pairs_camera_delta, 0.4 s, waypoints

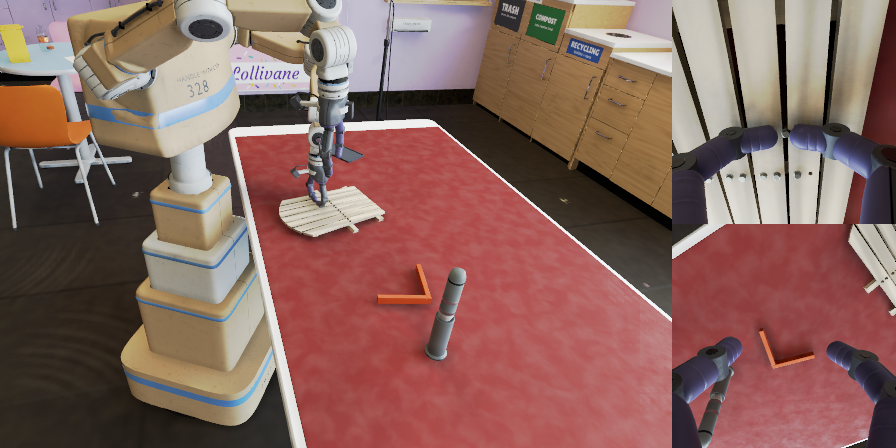R -5 -135 953, 0 80 60, 25 -59 77, 64, tips 0 -40 146, 0 41 146. L -62 -65 1425, -6 83 56, -49 -51 71, 8, tips 0 12 130, 0 -12 131. Base. Camera 758, 6 -83 -56

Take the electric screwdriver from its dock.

R: rotation rx=-0.1 ry=+0.0 rz=+0.0 grip=-1 thumb thumb_x=+0 thumb_y=+0 thumb_z=+0 index index_x=+0 index_y=+0 index_z=+0 | L: position x=+1 y=-2 z=-1 grip=+4 thumb thumb_x=+0 thumb_y=+2 thumb_z=+0 index index_x=+0 index_y=-2 index_z=+0 | base forward=+0 left=+0 turn_left=+0.0
